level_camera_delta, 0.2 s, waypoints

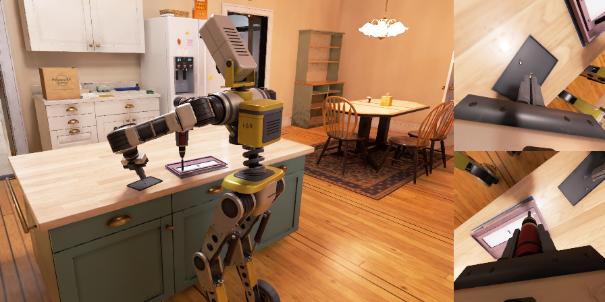R -223 446 1544, 0 100 0, -94 0 -35, 35. L -397 576 1404, 25 92 30, 96 -20 -20, 2. Base. Camera 620, 1 30 95, 100 -2 0

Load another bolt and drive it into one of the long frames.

R499500499500500500465 L502497503523526499499 B500500500
